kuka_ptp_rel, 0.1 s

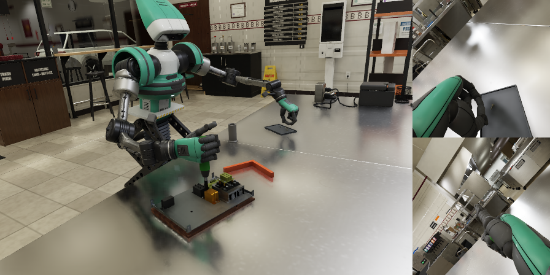R joints 24 35 18 71 120 -48 1, 617 -435 200, 49 87 6, 86 -50 11, 0, tips 66 95 80, 22 43 75, 5 41 74, -12 39 73, -29 45 75. L joints 55 53 -52 87 57 -52 14, 612 279 27, 0 0 -100, -97 26 0, 0, tips 18 -42 106, 19 -52 107, 7 -46 60, -10 -44 54, -22 -43 49. Torso joints 210. Base. Camera 1034 -1159 484, -51 80 -32, 85 52 -6

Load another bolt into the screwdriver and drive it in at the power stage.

L: PTP_REL {A1 -0.14, A2 -0.75, A3 -0.27, A4 -0.31, A5 -0.83, A6 0.21, A7 0.54}
L: SET_thumb({thumb_x -0.5, thumb_y 3.1, thumb_z 1.6})
L: SET_index({index_x -0.5, index_y -2.5, index_z 1.6})
L: SET_middle({middle_x 0.0, middle_y 0.5, middle_z 1.2})
